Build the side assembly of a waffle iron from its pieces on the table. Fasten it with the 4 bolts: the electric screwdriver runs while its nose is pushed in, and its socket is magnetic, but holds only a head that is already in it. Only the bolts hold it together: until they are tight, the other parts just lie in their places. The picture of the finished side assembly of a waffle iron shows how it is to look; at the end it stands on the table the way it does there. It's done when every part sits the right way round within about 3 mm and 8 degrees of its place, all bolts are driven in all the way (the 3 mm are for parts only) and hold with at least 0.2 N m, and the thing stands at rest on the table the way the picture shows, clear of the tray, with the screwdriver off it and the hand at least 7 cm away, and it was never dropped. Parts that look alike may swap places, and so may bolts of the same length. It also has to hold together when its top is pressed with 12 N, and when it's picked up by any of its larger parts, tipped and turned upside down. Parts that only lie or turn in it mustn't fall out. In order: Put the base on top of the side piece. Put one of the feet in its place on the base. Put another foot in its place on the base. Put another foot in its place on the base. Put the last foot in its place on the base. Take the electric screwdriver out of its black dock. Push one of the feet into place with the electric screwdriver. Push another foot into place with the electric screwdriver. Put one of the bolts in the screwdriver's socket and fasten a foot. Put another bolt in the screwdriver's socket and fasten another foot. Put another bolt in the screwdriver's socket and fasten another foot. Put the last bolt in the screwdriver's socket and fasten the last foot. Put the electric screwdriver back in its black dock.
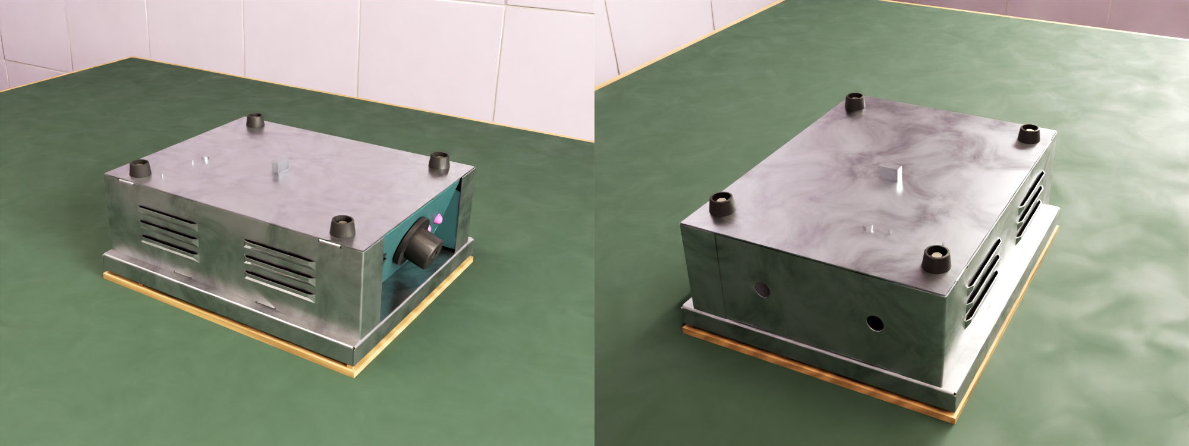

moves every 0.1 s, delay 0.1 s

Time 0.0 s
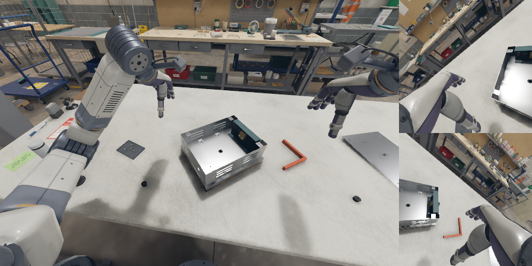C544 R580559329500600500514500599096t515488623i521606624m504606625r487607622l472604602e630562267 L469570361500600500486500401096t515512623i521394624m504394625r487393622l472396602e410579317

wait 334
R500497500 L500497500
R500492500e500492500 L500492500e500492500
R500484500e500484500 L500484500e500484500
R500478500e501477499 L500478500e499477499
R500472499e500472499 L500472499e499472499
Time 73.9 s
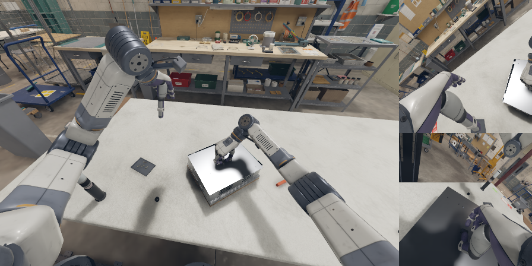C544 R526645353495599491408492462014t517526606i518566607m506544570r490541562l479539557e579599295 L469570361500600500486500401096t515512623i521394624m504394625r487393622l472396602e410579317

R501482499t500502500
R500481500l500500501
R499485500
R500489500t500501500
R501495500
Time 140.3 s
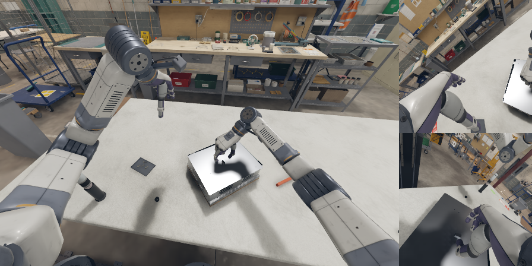C544 R526636353495599491408492462048t518506624i514594625m507543574r490541566l479539559e580597296 L469570361500600500486500401096t515512623i521394624m504394625r487393622l472396602e410579317

Rt497489499i501506499
Rt498494498
Ri500501500
hold
hold
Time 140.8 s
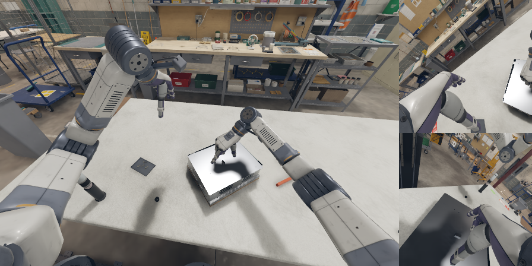C544 R526636353495599491408492462072t515488623i515606624m507543574r490541566l479539559e580597296 L469570361500600500486500401096t515512623i521394624m504394625r487393622l472396602e410579317

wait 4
B500496500
B500486500
B500473500
B500461500
B500450500
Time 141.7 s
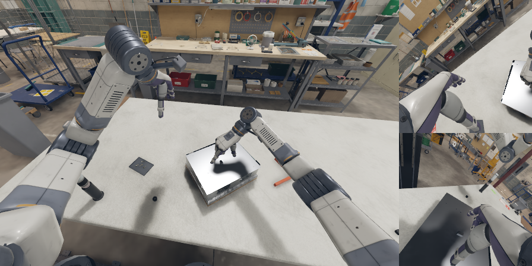C544 R527636353496599491408492462072t515488623i515606624m507543574r490541566l479539559e584597296 L469570361501600500486500401096t515512623i521394624m504394625r487393622l472396602e414579316

B500441500
B500436500
B500433500
B500432500
B500436499
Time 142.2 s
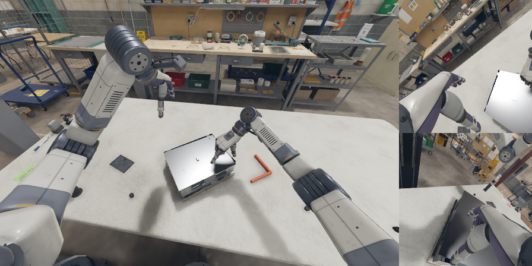C544 R526636353495599491408492462072t515488623i515606624m507543574r490541566l479539559e584597296 L469570361500600500486500401096t515512623i521394624m504394625r487393622l472396602e413579316

B499441499
B499448500
B500458500
B501470500
B500482500
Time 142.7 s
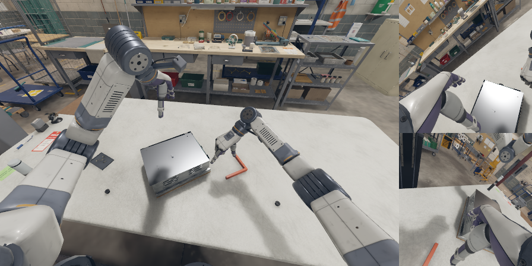C544 R526636353495599491408492462072t515488623i515606624m507543574r490541566l479539559e581597296 L469569361500600500486500401096t515512623i521394624m504394625r487393622l472396602e410579317

hold
hold
hold
hold
hold
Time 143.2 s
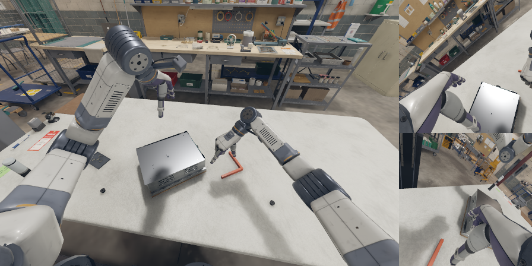C544 R526636353495599491408492462072t515488623i515606624m507543574r490541566l479539559e581597296 L469570361500600500486500401096t515512623i521394624m504394625r487393622l472396602e411579317

hold
hold
hold
hold
hold
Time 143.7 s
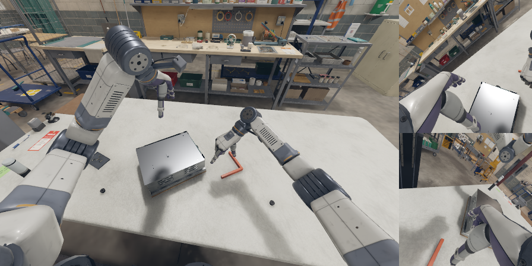C544 R526636353495599491408492462072t515488623i515606624m507543574r490541566l479539559e581597296 L469570361500600500486500401096t515512623i521394624m504394625r487393622l472396602e410579317

hold
hold
hold
hold
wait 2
R502500499t500510502i500490502
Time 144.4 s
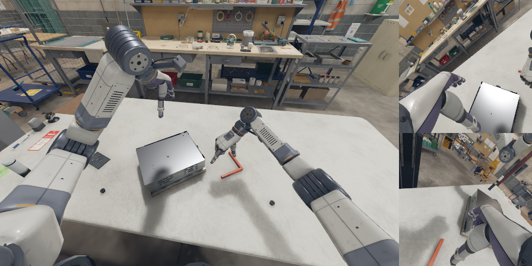C544 R526636353495599491408492462072t515488623i515606624m507543574r490541566l479539559e580597296 L469570361500600500486500401096t515512623i521394624m504394625r487393622l472396602e410579317

R509500493502504500500t500516502i500483502
R519501485504508499500i500484501
R533504475506513499500t500508500i500489500
R541508469507516499500i500489500
R544514467508517499500t500502498i500488500
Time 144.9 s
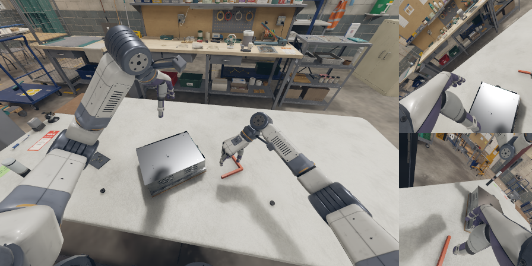C544 R537638345496600499403495476044t515504625i516584626m507543574r490541566l479539559e596603283 L469570361500600500486500401096t515512623i521394624m504394625r487393622l472396602e410579317

R544517468508517498500t500509500i500489500
R543519469507517498500t500511500i500488500
R544520469507516499500t500511500i500495500
R545521469507516499500t500509500i500495500
R544521471507515499500t500510500
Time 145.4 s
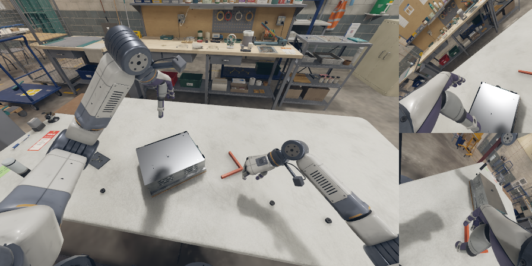C544 R559647330500599512400499504024t515517625i516570626m507543574r490541566l479539559e616607253 L469570361500600500486500401096t515512623i521394624m504394625r487393622l472396602e410579317

R542523472507515498500t500502499i500495499
R540526473507514498500t500512497i501485496m500500498r500500498l500500499
R536526476506513499500t502520495i503478493m500500497r500500497l500500497
R532525480505511499500t502519495m500500497r500500497
R524521485504508499500t499495502i498513503m499500502r500500502l500500502
